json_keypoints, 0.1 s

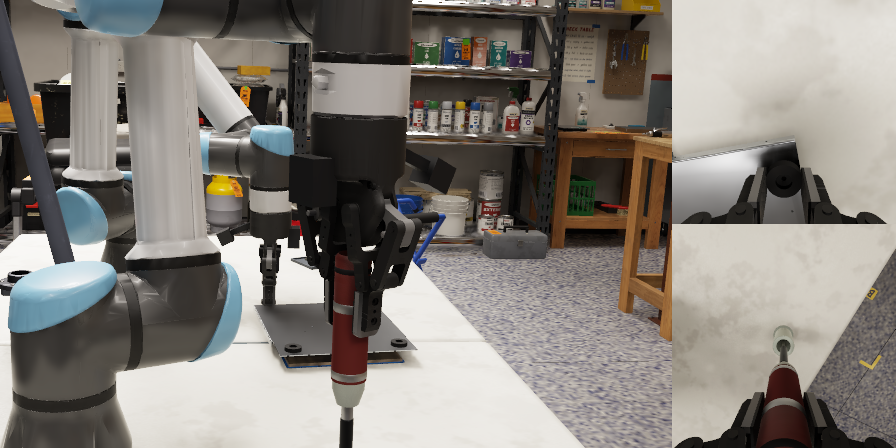R 342 -736 291, 0 0 -100, 48 -88 1, 32. L 330 115 59, 0 0 -100, 9 100 0, 26. Camera 232 -1391 485, 14 97 -19, 99 -13 4
{"right": {"points": [341.2, -736.0, 410.9, 329.3, -713.7, 290.7, 354.2, -759.3, 291.0]}, "left": {"points": [329.8, 114.5, 178.6, 332.1, 137.4, 58.6, 328.1, 91.8, 58.6]}}

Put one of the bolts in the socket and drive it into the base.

{"right": {"points": [341.4, -736.5, 442.8, 331.7, -718.0, 322.8, 351.8, -754.9, 322.9]}, "left": {"points": [330.2, 114.2, 178.7, 331.7, 132.6, 58.7, 328.6, 96.6, 58.6]}}
